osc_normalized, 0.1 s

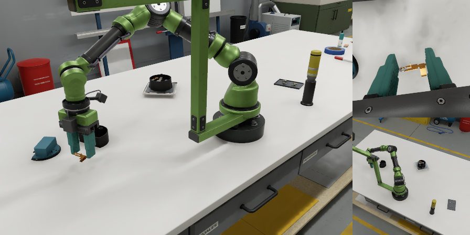R 168 471 800, -1 4 -100, -89 -45 0, 42. Camera -573 751 1269, 69 -58 -44, -65 -76 -2

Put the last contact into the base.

[0.005, -0.004, 0.003, -0.005, 0.004, -0.007, 0.16]
